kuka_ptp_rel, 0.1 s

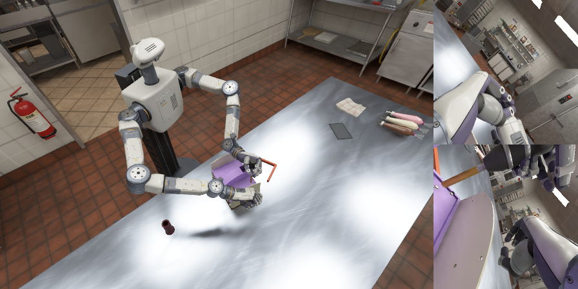R joints 83 45 -103 78 11 -13 50, 769 -241 143, 64 -11 -76, 61 68 42, 3, tips 18 34 106, 18 60 108, 7 43 74, -10 40 66, -21 39 59. L joints 90 2 -117 73 -18 -52 -146, 721 -161 268, 50 -87 3, -87 -50 -5, 0, tips 18 -29 123, 22 -41 122, 6 -41 122, -10 -39 74, -22 -38 72. Torso joints 650. Base. Camera 872 -674 1075, -37 55 -75, 87 49 -7

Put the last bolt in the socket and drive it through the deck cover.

L: SET_thumb({thumb_x 0.4, thumb_y -2.1, thumb_z -0.5})
